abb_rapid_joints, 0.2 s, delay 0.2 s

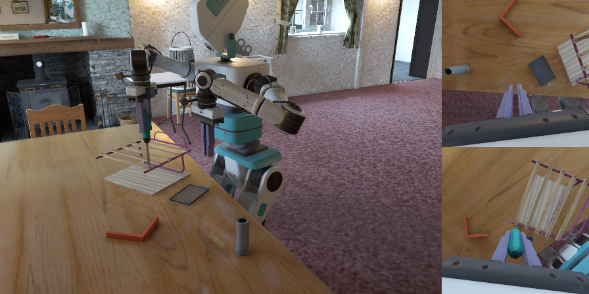R joints 112 -2 -97 62 -67 94 -57, 488 47 1043, 0 0 -100, -87 -50 0, 28. L joints 74 63 -53 121 -85 113 -123, 371 290 989, 0 0 -100, 0 -100 0, 12. Torso joints 334. Base. Camera 1086 1335 1477, -56 -76 -35, -80 60 -2
T_ROB_R: MoveAbsJ [112.1,-1.8,-96.8,62.0,-67.0,94.1,-56.7], vmax, fine, tool0;
T_ROB_R: g_MoveTo 28.1;
T_ROB_L: MoveAbsJ [74.0,62.7,-52.9,120.8,-84.6,113.3,-123.1], vmax, fine, tool0;
T_ROB_L: g_MoveTo 11.6;
Set_torso [334.3];
Set_base [0.0,0.0,0.0];

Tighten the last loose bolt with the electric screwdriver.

T_ROB_R: MoveAbsJ [111.4,-1.8,-97.1,62.8,-67.4,93.2,-56.1], vmax, fine, tool0;
T_ROB_R: g_MoveTo 0.0;
T_ROB_L: MoveAbsJ [74.0,62.7,-52.9,120.7,-84.6,113.3,-123.2], vmax, fine, tool0;
Set_base [-0.2,0.1,0.0];
